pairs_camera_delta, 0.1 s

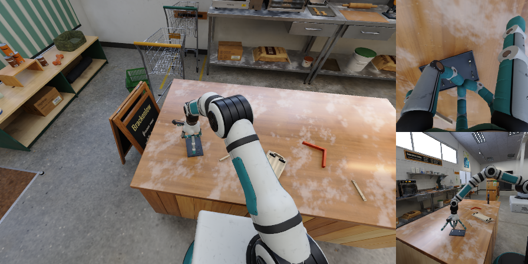R -42 29 1051, -6 57 82, 89 -35 30, 4, tips 0 -9 126, 108 -35 134, 7 8 127, -7 9 128, -108 -35 133. Base. Camera 900, 0 -62 -78

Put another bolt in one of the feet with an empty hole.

position x=+5 y=+3 z=-2 rotation rx=+0.5 ry=-12.5 rz=-18.2 grip=+13 thumb thumb_x=+0 thumb_y=-8 thumb_z=+7 index index_x=+4 index_y=-2 index_z=-4 middle middle_x=+3 middle_y=+6 middle_z=+5 ring ring_x=-3 ring_y=+5 ring_z=+4 little little_x=-5 little_y=-2 little_z=-4 | base forward=+0 left=+0 turn_left=+0.0
